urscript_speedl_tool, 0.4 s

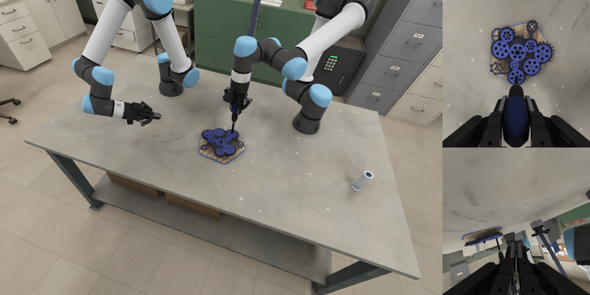R -266 696 798, 84 43 32, -20 -31 93, 2. L 111 596 767, 0 100 0, -79 0 62, 30. Camera 796, 6 75 66, 100 -7 0

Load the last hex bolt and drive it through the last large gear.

speedl(in_tool([-0.092, -0.115, 0.150, -0.28, -0.43, -0.71]), a=5) # right
rq_move(255) # right
speedl(in_tool([0.000, 0.000, 0.003, 0.00, 0.00, 0.00]), a=5) # left
rq_move(195) # left
